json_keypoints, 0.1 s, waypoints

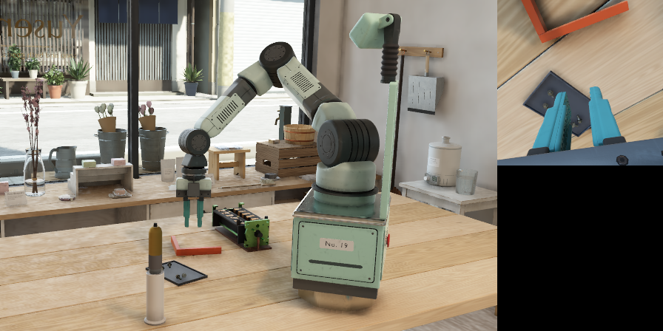R 417 -98 117, -3 9 -100, -94 -33 0, 24. Camera -153 1513 623, 25 -95 -20, -97 -26 3
{"arm": {"points": [420.9, -108.8, 236.7, 437.5, -90.8, 117.2, 396.0, -105.5, 117.4]}}

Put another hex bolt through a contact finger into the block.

{"arm": {"points": [432.0, -69.6, 226.9, 441.3, -45.1, 107.8, 405.4, -70.7, 107.9]}}
